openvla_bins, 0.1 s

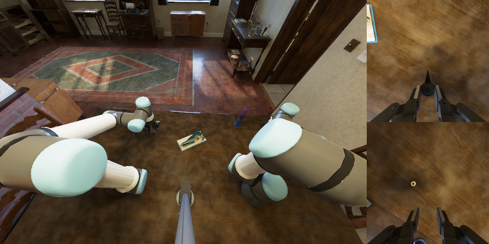R 552 104 856, -1 61 79, -82 44 -35, 34. L -230 60 904, -1 61 79, -92 31 -25, 26. Camera 857, 0 -61 -79

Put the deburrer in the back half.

139 132 130 129 127 127 103 144 127 129 128 137 140 0
